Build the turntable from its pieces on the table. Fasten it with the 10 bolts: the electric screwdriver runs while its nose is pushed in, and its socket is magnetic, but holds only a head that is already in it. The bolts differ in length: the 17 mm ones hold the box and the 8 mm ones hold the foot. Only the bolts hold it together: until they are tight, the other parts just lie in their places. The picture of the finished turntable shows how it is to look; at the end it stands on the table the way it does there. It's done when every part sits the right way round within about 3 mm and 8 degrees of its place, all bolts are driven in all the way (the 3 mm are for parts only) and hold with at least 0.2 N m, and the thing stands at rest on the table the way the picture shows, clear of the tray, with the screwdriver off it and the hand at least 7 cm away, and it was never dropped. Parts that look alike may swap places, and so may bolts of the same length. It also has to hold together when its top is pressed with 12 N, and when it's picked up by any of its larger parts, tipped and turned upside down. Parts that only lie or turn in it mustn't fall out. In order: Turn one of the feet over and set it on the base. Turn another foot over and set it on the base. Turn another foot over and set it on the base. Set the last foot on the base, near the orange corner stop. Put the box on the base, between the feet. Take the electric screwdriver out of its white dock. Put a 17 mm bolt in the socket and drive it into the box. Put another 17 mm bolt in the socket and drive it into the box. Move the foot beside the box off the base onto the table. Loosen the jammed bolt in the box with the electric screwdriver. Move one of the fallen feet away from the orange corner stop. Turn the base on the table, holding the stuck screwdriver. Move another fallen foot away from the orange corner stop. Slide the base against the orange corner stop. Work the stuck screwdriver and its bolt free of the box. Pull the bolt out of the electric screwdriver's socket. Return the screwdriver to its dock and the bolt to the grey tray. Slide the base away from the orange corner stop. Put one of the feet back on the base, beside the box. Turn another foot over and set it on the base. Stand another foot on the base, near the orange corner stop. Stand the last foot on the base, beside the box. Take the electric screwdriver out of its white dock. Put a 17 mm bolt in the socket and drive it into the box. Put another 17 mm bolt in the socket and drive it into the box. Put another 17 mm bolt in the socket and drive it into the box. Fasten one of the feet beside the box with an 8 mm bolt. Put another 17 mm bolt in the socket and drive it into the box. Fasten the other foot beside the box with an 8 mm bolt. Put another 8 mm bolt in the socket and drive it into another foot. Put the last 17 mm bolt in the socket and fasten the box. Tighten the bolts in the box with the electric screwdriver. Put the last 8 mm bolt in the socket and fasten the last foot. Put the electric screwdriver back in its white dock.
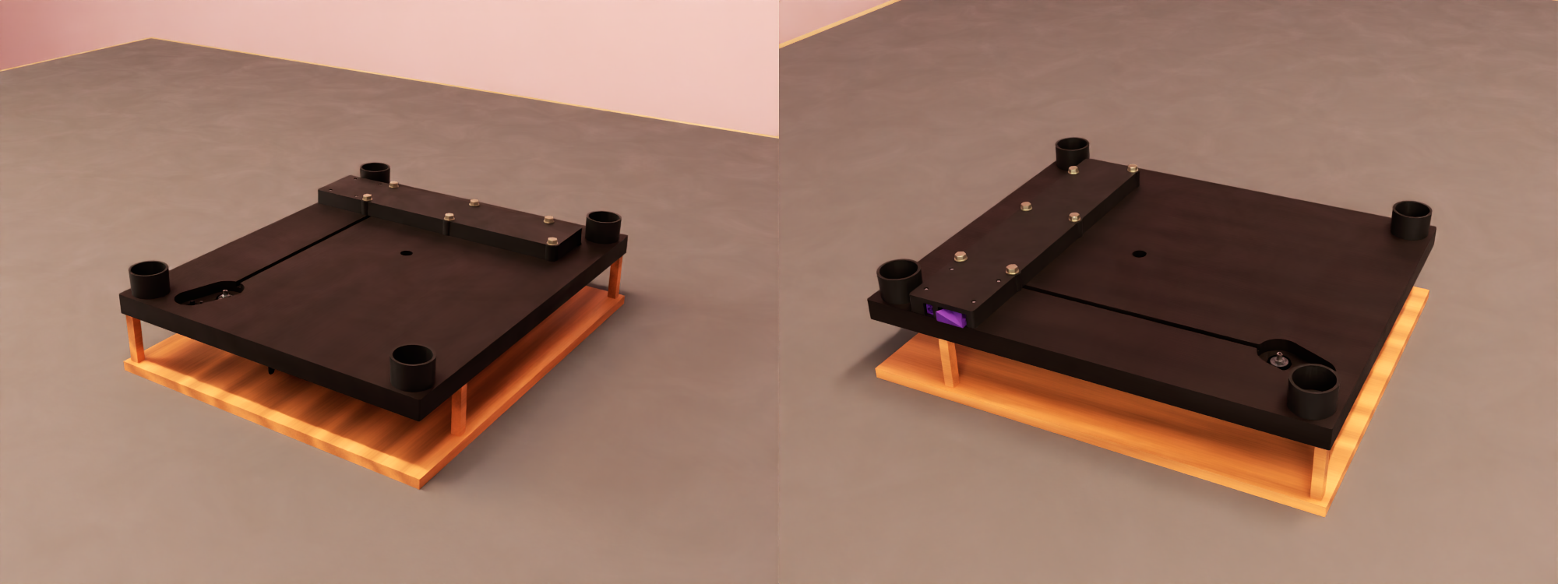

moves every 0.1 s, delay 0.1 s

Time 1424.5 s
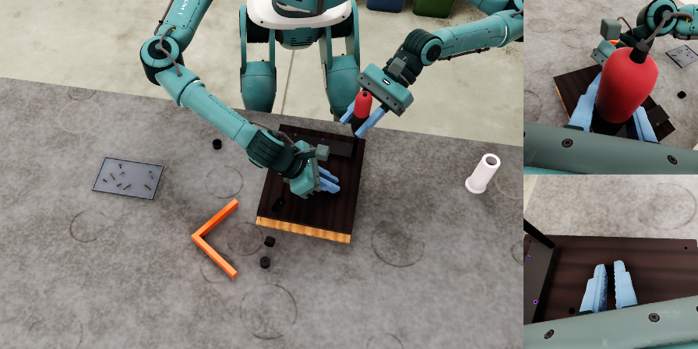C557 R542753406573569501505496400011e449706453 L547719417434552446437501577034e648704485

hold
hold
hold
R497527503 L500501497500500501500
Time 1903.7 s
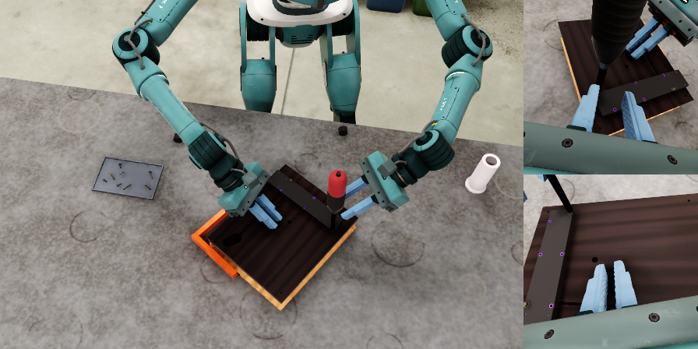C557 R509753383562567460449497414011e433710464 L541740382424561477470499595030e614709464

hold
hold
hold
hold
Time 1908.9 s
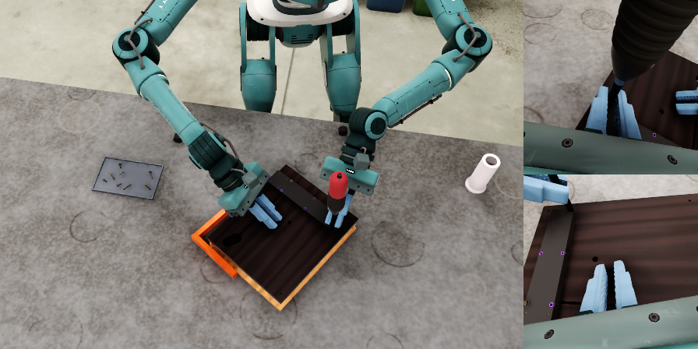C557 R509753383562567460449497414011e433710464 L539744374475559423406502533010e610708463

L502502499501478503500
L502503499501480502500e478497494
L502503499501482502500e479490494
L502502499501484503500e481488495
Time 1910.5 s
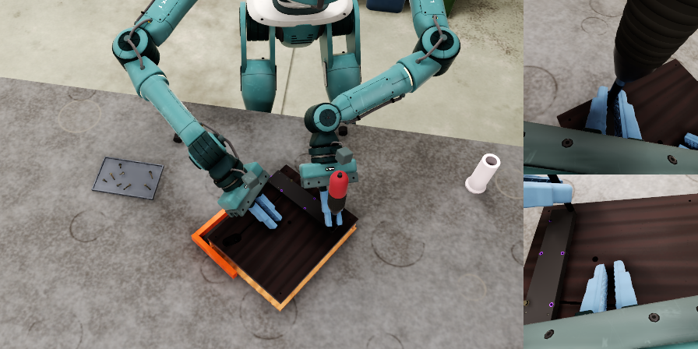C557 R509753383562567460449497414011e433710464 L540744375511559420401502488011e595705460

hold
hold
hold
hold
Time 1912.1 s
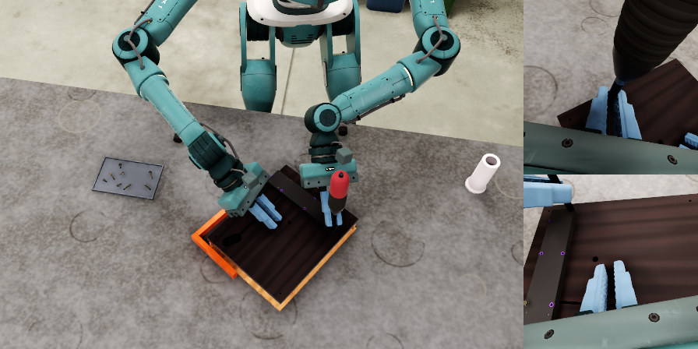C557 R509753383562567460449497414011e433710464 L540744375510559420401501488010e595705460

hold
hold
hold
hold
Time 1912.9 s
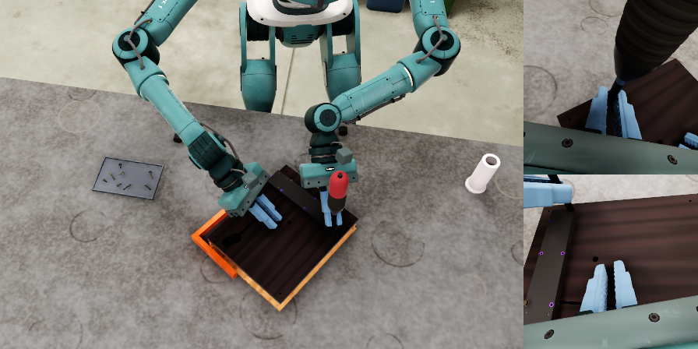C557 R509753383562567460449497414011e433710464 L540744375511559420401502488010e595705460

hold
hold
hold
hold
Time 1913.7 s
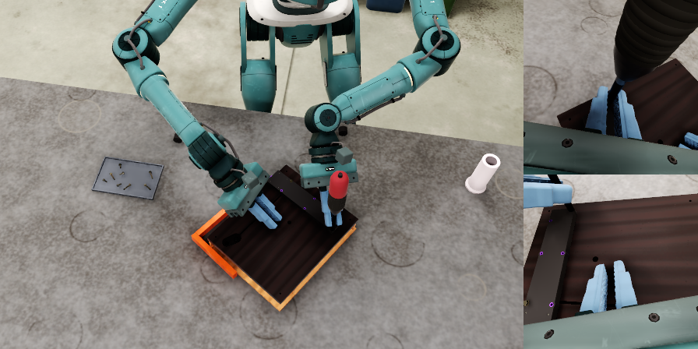C557 R509753383562567460449497414011e433710464 L540744375510559420401501488010e595705460

hold
hold
hold
hold
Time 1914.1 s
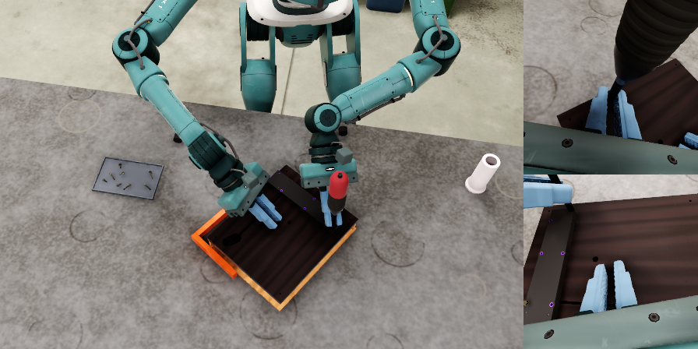C557 R509753383562567460449497414011e433710464 L540744375510559420401501488010e595705460

hold
hold
hold
hold
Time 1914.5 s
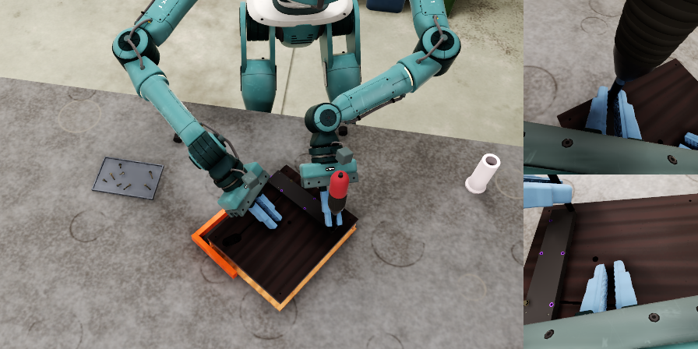C557 R509753383562567460449497414011e433710464 L540744375510559420401501488010e595705460

hold
hold
hold
hold
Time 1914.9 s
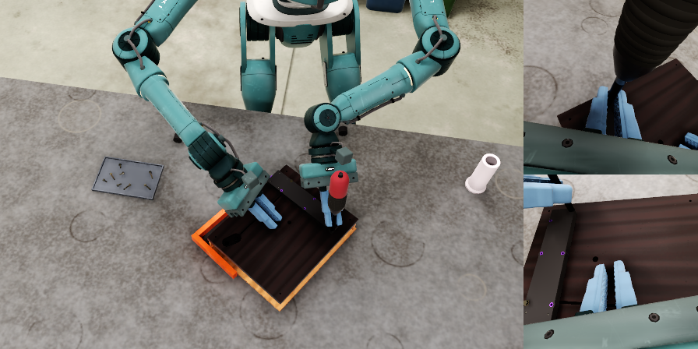C557 R509753383562567460449497414011e433710464 L540744375511559420401501488011e595705460

hold
L502501499500499501515
R500513502 L502501499500499501514
R499514502 L501501498500500502500
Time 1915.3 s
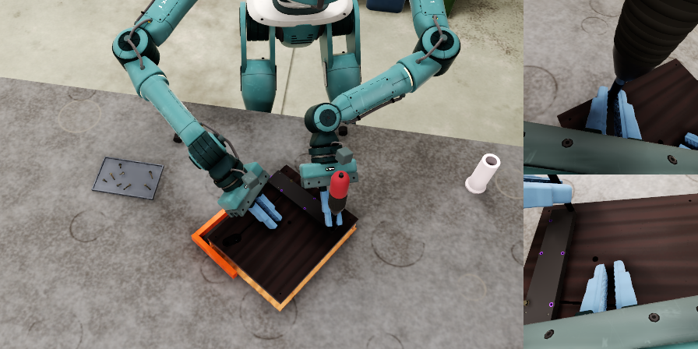C557 R509753383562567460449497414011e433710464 L541744375511559420401502487015e595705460

L499501499
R499515502 L499501499500502501500e504495499
R499516502 L499502499500507501500e511490499
L499503498500513501500
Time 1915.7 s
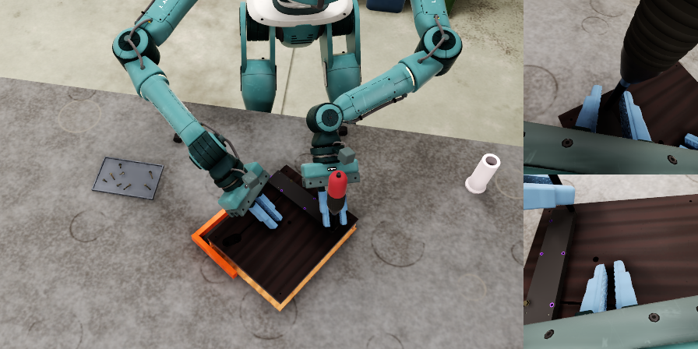C557 R509753383563567460449497414011e433710464 L541744375509559420401500488025e596705460

L499504498500516501500e523495502
L499505499499518501500
L498503499499520501500
L498503499500522501500
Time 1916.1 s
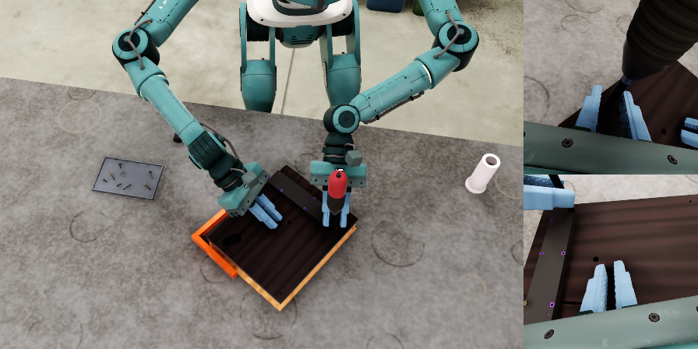C557 R509753383563567460449497414011e433710464 L540745374487558420401498515025e608702461

L498503499500524501500
L498503500499525501500
L498503500499523501500
L498503499499521501500e507487501
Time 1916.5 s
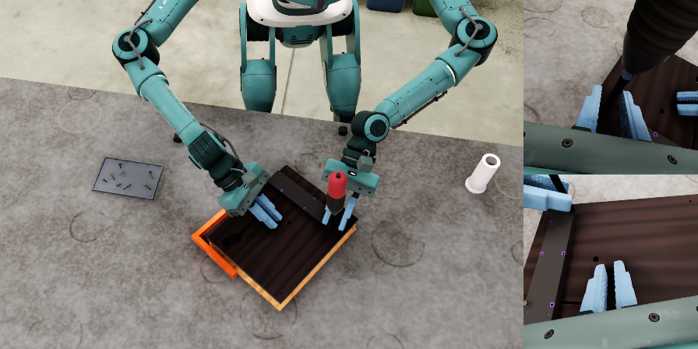C557 R509753383563567460449497414011e433710464 L538746374458557429413497549025e616699463

L499502499499518501500e503491500
L500501499499515501500e502500501
L499502499499514500500
L498503499499515500500e500527504
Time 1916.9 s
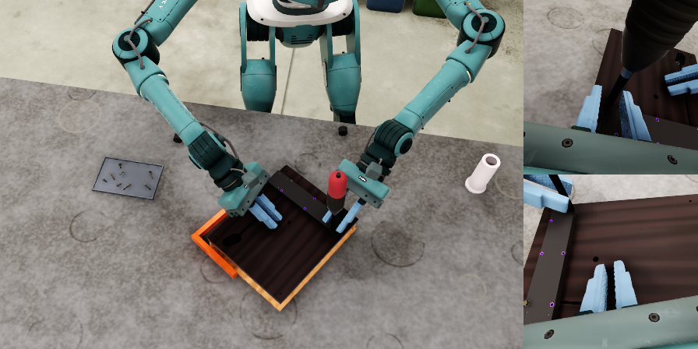C557 R509753383563567460449497414011e433710464 L538746374441555441428497569025e617699464

L498503500499517500500
L499504500499520500500
R499516501 L498503500498520501500
L499504501498519501500
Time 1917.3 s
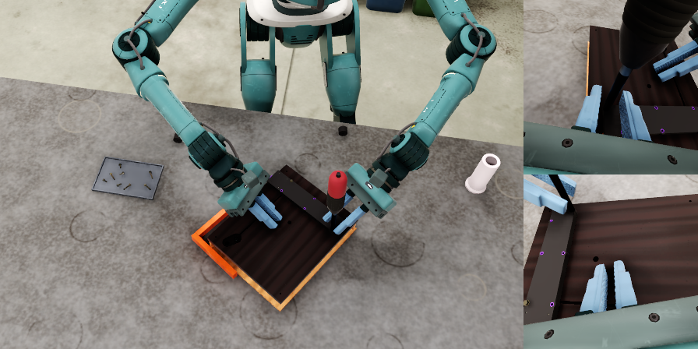C557 R509753383563567460449497414011e433710464 L537747375426553458449497586025e612711465

L499503501498517501500
L498503500498513501500
L499503500499507500500
hold
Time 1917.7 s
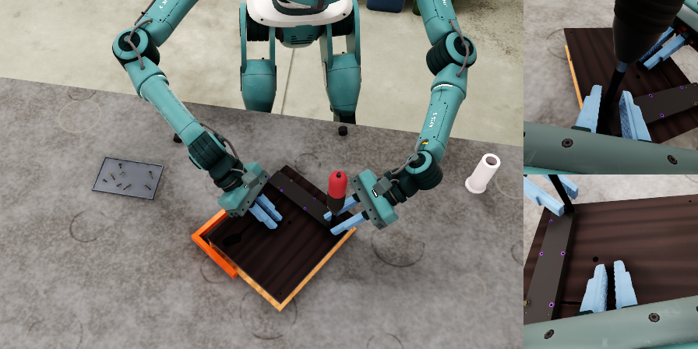C557 R509753383563567460449497414011e433710464 L536747376418550474470499595025e604712463

hold
L500501498500500500500
hold
hold
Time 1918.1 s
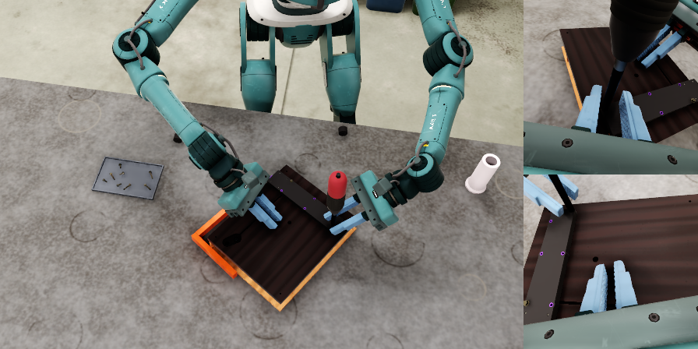C557 R509753383563567460449497414011e433710464 L536747376417550475471500596025e604712463

hold
hold
hold
hold
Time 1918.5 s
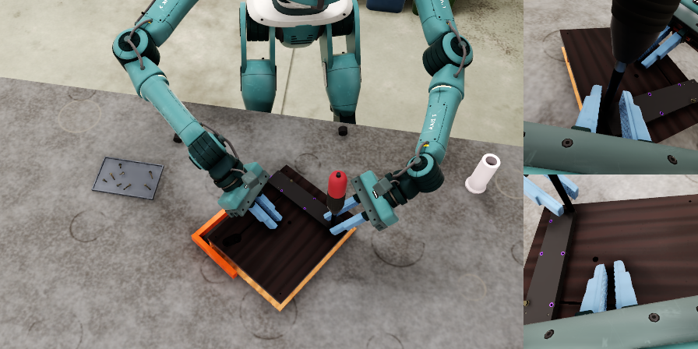C557 R509753383563567460449497414011e433710464 L536747376417550475471500596025e604712463

hold
hold
hold
hold
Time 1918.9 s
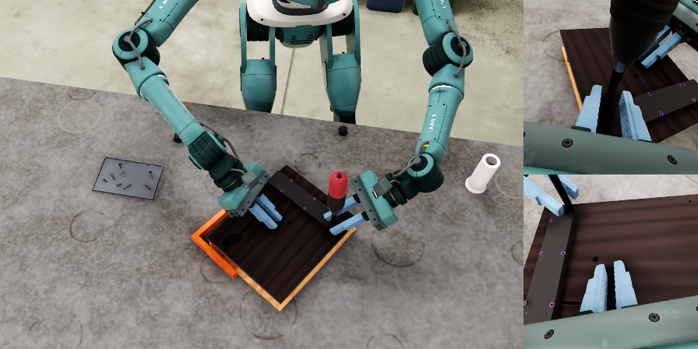C557 R509753383563567460449497414011e433710464 L536747376417550475471500596025e604712463

hold
hold
hold
L500503499
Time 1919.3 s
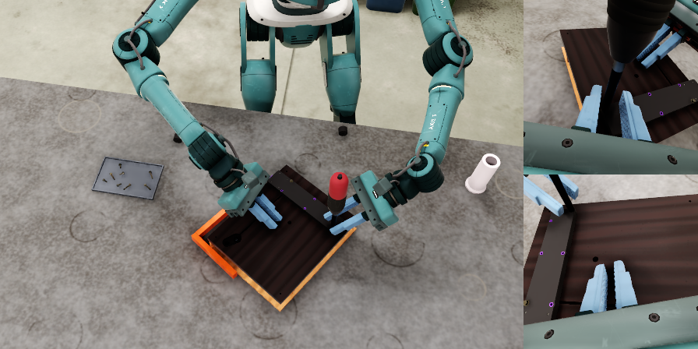C557 R509753383563567460449497414011e433710464 L536747376417550475471500596025e604712463

L501506498500500499500
L501509498500499498500
L501509498
L501507498
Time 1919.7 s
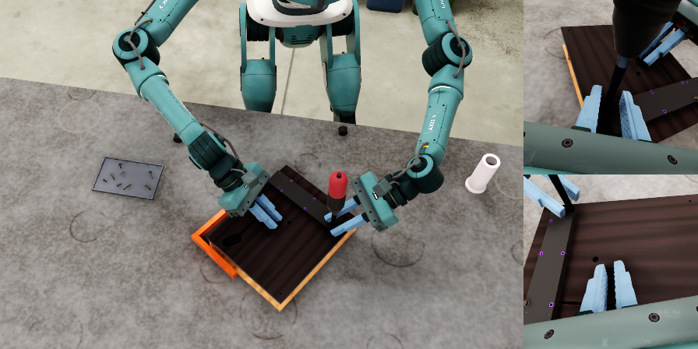C557 R509753383563567460449497414011e433710464 L536749376418552474470500595025e604712463

L500504498
hold
hold
hold
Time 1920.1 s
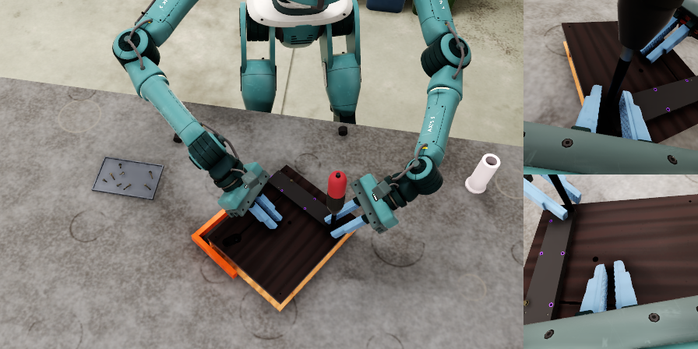C557 R509753383563567460449497414011e433710464 L536750375418552474470500595025e603713463

hold
hold
hold
L500503498500500500476
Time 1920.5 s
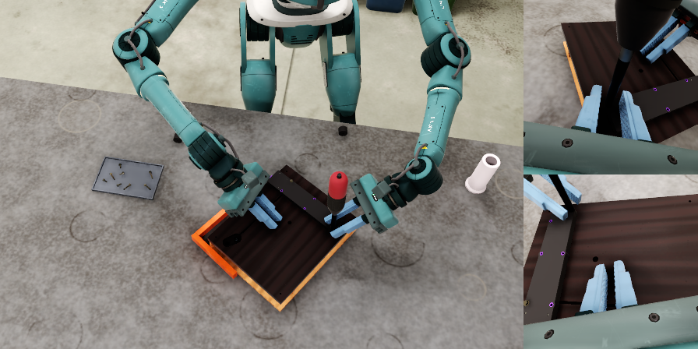C557 R509753383563567460449497414011e433710464 L536750375418552474470500595025e603713463

hold
hold
hold
hold
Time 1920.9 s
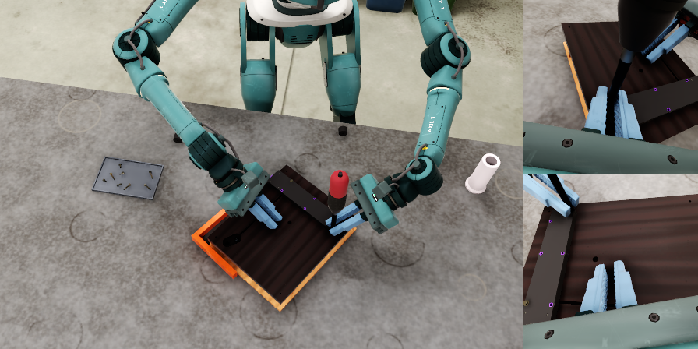C557 R509753383563567460449497414011e433710464 L536750375418551474470500595010e603713463

hold
hold
hold
hold
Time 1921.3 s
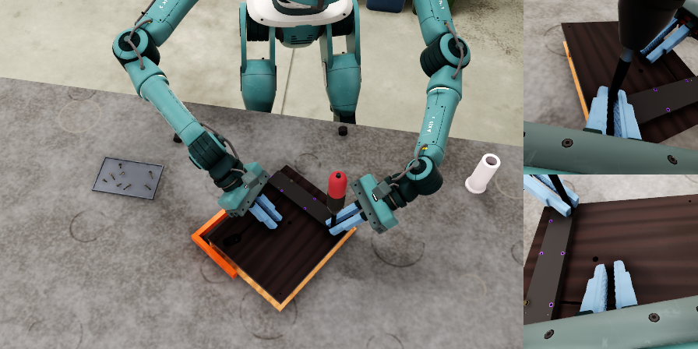C557 R509753383563567460449497414011e433710464 L536750375418552474470500595010e603712463

hold
hold
hold
hold
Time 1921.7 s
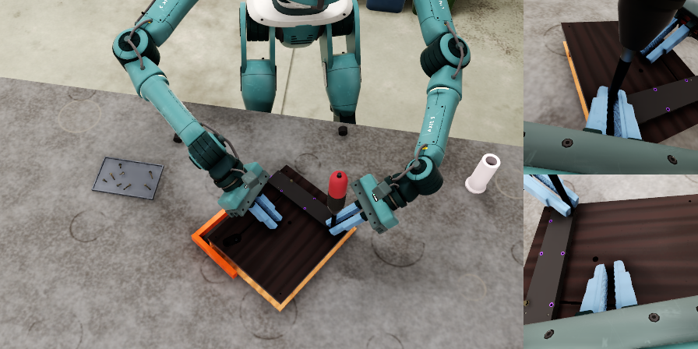C557 R509753383563567460449497414011e433710464 L536750375418552474470500595010e603713463

hold
hold
hold
hold
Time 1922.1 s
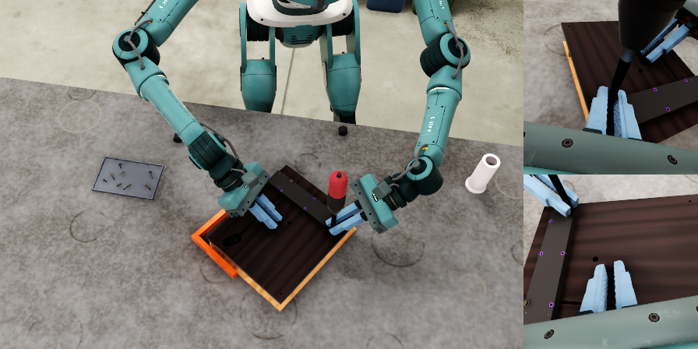C557 R509753383563567460449497414011e433710464 L536750375418552474470500595010e603713463

hold
L500503498500498500500
L500503498500494499500
L500503498500490499500
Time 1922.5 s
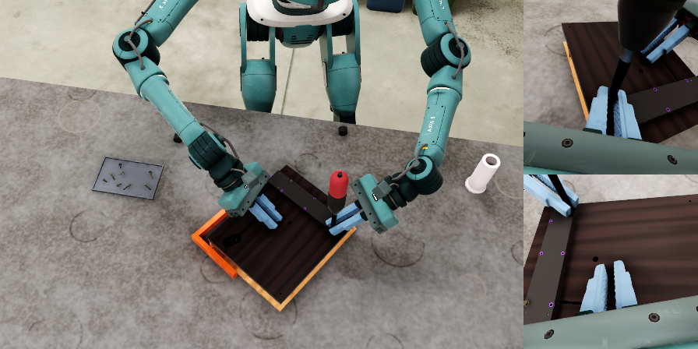C557 R509753383563567460449497414011e433710464 L536750375419552472468500595010e605713463

L500503498500488500500
L500503498500487500500
L500503499500486500500
L500503499501487500500
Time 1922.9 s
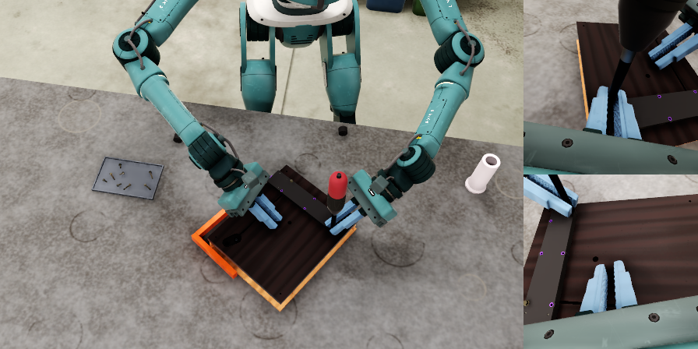C557 R509753383563567460449497414011e433710464 L537750375426552457450501587010e614712465

L500503499501489500500
L500504500501493501500
L500504500
hold
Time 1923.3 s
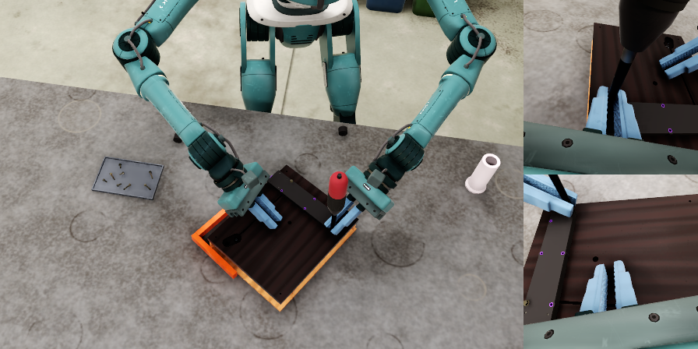C557 R509753383563567460449497414011e433710464 L537750374433552447439500579010e617709465

L500504500501500500500
hold
hold
hold
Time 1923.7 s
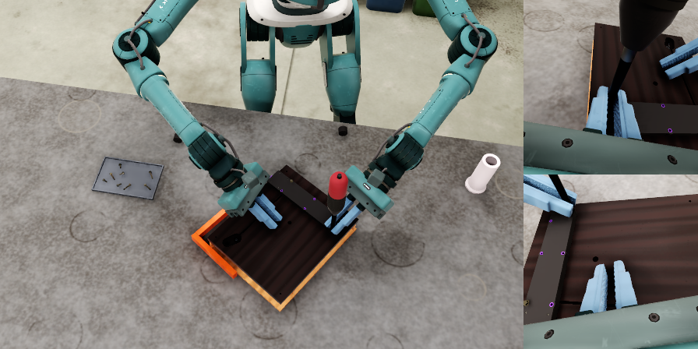C557 R509753383563567460449497414011e433710464 L537750374433552447439501579010e617708465

L499504499501497499500
L499504499501493500500
L500504499501491500500e501484497
L501505499501490500500e500487498
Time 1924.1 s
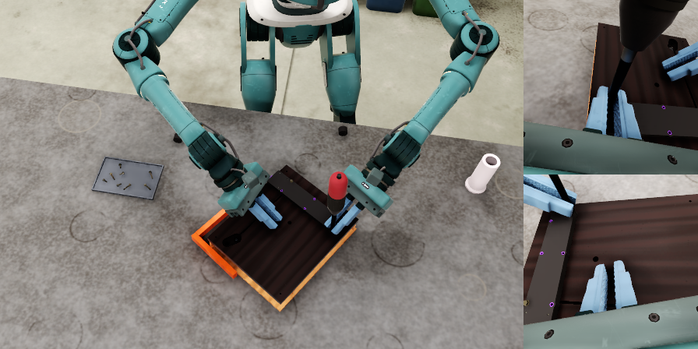C557 R509753383563567460449497414011e433710464 L537750374436552444435501576010e617705465

L501505499501489500500
L501505499502487501500
L501505499502487501500
L501505499501488501500
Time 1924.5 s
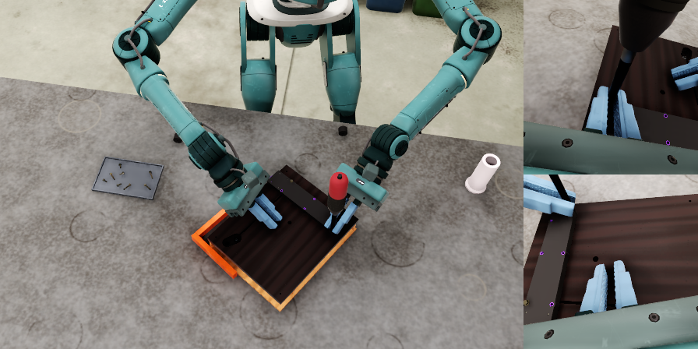C557 R509753383563567460449497414011e433710464 L538750374449553432421502561010e617706465

L501505498501491501500
L501505498502496502500
hold
hold
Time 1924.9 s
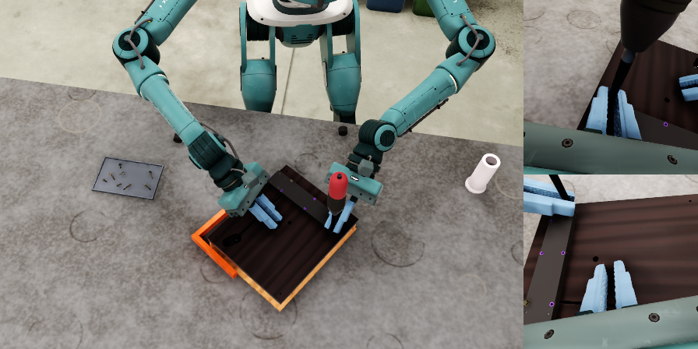C557 R509753383563567460449497414011e433710464 L538750374456552427415502553010e616709466

hold
hold
L501505499501496500500
L501505499501493501500
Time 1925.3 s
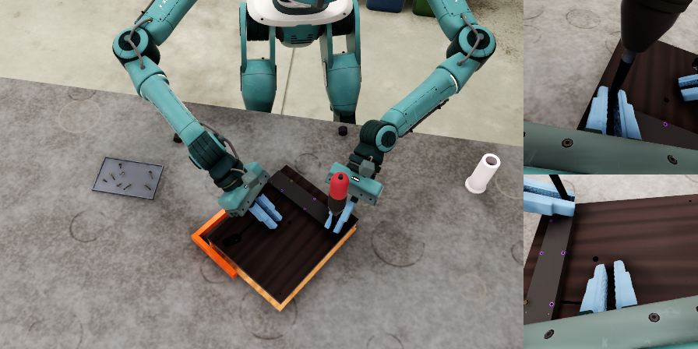C557 R509753383563567460449497414011e433710464 L538750374456552427415501553010e616710466

L501505499502490501500
L501505499502487501500
L501505499501486501500
L501505499501486501500e488508498
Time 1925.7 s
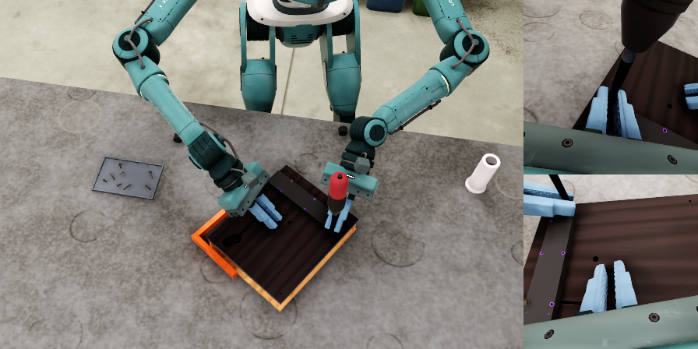C557 R509753383563567460449497414011e433710464 L539750374469552421408502538010e612715466

L501505499502488502500
L500505499502490502500
L500505499501493502500
L500505499501496502500
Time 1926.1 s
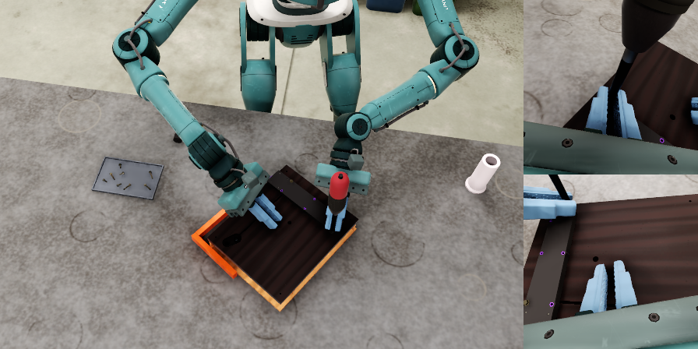C557 R509753383563567460449497414011e433710464 L540750374482552417403503522010e608716465

hold
hold
hold
hold
